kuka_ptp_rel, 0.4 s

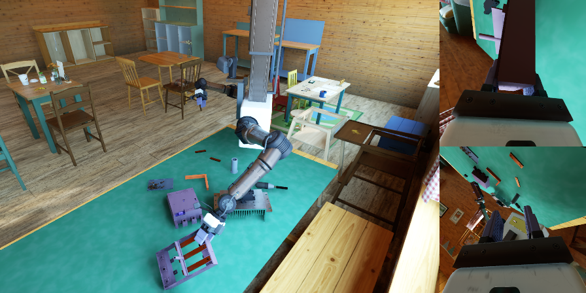R joints 67 64 -50 114 129 -82 -111, 418 -233 266, -20 74 -65, -38 -67 -64, 41. L joints 51 127 -93 92 71 -11 -34, 141 873 162, 45 62 -64, -30 -57 -76, 42. Torso joints 216. Base. Camera -50 1537 1024, 15 -84 -53, -98 -18 0

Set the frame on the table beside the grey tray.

R: PTP_REL {A1 -0.05, A2 0.09, A3 0.01, A4 0.10, A5 0.04, A6 0.03, A7 0.00}
L: PTP_REL {A1 6.58, A2 4.49, A3 -2.24, A4 6.48, A5 -8.16, A6 -3.87, A7 4.02}
L: GRIP(32.0)
